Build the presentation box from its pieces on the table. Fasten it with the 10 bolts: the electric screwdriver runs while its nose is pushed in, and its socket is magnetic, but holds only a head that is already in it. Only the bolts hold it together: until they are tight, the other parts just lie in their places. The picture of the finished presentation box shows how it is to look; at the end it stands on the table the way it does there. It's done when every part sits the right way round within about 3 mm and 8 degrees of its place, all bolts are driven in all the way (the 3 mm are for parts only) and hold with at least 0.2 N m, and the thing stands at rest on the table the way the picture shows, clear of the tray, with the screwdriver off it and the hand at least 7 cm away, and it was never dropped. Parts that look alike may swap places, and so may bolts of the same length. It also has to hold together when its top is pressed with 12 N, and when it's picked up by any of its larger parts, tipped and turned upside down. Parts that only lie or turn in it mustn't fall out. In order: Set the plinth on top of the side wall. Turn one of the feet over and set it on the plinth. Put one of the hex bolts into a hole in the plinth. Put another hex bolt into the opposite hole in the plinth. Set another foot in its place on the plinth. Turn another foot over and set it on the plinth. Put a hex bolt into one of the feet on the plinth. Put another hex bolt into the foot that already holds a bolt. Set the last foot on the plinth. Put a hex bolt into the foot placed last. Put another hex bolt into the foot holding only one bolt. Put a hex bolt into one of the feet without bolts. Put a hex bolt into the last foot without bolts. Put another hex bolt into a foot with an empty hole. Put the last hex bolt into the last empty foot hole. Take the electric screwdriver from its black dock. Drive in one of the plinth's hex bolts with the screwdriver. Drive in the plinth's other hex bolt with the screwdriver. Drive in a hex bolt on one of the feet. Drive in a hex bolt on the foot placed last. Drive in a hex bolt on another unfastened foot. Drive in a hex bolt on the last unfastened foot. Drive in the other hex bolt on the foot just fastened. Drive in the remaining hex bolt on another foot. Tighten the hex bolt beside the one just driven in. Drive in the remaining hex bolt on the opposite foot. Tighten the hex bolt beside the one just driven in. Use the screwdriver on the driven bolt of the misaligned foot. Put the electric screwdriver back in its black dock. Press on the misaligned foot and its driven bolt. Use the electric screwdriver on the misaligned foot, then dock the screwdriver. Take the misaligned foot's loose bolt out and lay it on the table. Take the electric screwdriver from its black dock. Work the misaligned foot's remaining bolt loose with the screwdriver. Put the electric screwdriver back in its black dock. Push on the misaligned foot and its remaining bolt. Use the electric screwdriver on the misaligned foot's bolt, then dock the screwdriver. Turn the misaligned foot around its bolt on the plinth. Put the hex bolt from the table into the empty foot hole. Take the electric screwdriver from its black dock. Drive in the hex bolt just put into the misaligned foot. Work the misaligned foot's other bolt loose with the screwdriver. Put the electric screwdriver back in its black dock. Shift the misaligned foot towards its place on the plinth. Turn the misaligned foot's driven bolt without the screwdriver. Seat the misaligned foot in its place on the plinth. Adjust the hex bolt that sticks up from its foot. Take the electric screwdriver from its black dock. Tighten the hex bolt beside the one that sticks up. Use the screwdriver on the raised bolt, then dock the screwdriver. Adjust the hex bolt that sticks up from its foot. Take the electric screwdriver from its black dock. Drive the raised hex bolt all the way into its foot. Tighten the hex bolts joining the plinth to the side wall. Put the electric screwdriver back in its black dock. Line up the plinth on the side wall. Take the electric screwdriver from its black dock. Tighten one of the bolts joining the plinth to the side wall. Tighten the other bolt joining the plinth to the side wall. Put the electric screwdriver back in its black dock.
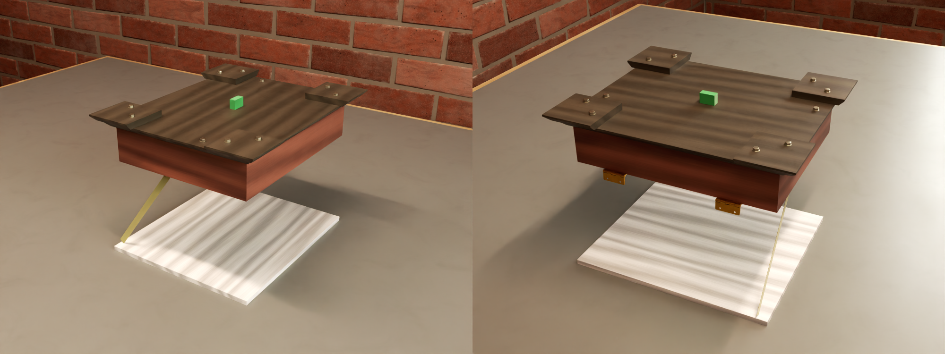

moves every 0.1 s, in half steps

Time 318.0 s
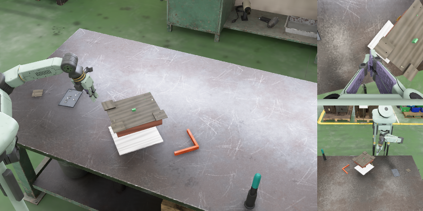C544 R413798583529595512588479457000e310768570

R445522582485458505500
R447534580487456506500
R448546578487456506500
R450554574487458506500
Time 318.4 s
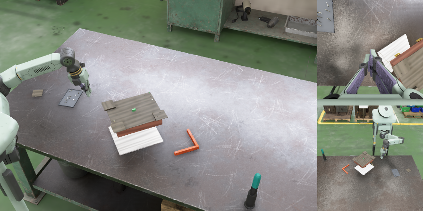C544 R402805599522597509597479488000e305770569

R448562574487458506500
R450564574487456506500
R451564571489456506500e499528504
R449564572491456508500
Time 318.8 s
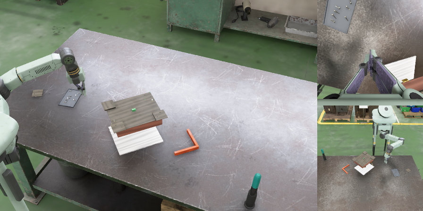C544 R392819614515599506597484520000e304775569

R449564570491458510500
R451562571491458510500
R451564571493456509500
R451566571493456509500
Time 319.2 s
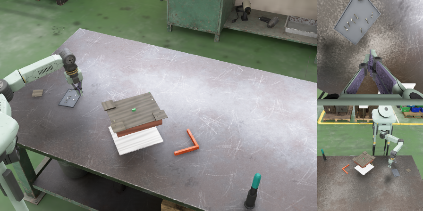C544 R381832629507600502587493550000e307779571

R451566569495458509500
R458562562495462509500
R462556553497466507500
R476544539499476504500
